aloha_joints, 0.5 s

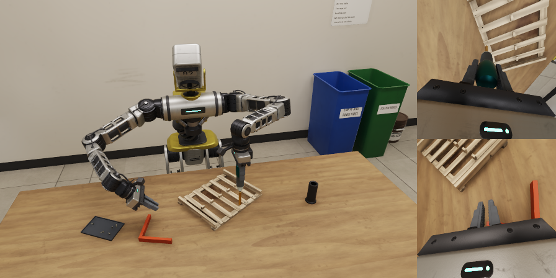R joints 64 59 -71 86 -60 68 -73, 474 -216 75, 1 70 -71, 100 -3 -2, 10. L joints 105 32 -97 86 -77 93 -34, 489 142 196, 0 1 -100, -100 -2 0, 37. Torso joints 329. Base. Camera 1446 -112 931, -86 12 -50, 15 99 -4
[1.836, 0.554, -1.691, 1.508, -1.348, 1.622, -0.600, 0.33, 1.108, 1.027, -1.241, 1.501, -1.051, 1.191, -1.269, 0.09, 0.329, 0.000, 0.000, 0.000]

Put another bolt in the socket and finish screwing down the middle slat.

[1.827, 0.556, -1.693, 1.511, -1.354, 1.613, -0.598, 0.25, 1.314, 1.037, -1.391, 1.347, -1.410, 1.418, -1.237, 0.09, 0.329, 0.000, 0.000, 0.000]
